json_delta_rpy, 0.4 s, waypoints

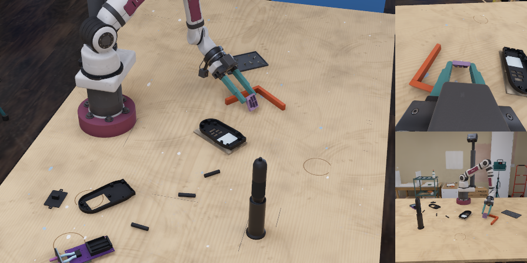R 388 164 47, 74 -40 -54, -45 -89 5, 38. Camera 686 -1460 1160, -21 77 -60, 96 26 -1

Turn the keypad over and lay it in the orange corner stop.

{"arm": {"position": {"x": -8.9, "y": 1.5, "z": -20.6}, "rotation": {"roll": 2.1, "pitch": -0.6, "yaw": -2.9}, "grip": 0.43}}
